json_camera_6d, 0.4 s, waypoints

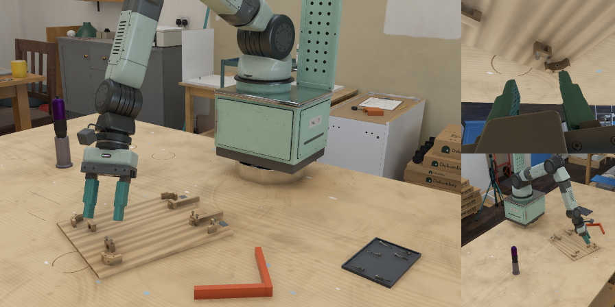R -242 114 890, -9 98 -16, 99 7 -13, 49. Camera 485, 2 -95 -33
{"arm": {"position": [-0.242, 0.114, 0.890], "rotation": [0.114, 0.172, 0.978, 0.989, 0.069, -0.127], "gripper": 0.049}}

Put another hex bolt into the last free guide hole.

{"arm": {"position": [-0.244, 0.117, 0.890], "rotation": [-0.215, 0.123, 0.969, 0.973, -0.054, 0.223], "gripper": 0.021}}
